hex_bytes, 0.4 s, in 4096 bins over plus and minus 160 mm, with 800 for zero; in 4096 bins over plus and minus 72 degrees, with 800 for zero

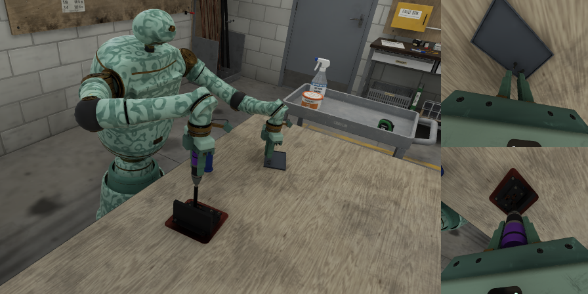R -22 566 836, 0 100 0, 48 0 -87, 35. L 272 739 1237, -2 100 -1, 30 -1 -95, 14. Base. Camera 784, 4 50 86, 100 -9 0

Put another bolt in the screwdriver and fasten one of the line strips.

7FD7FD808800800800C5F83E7E780E80A818849DFD800800800
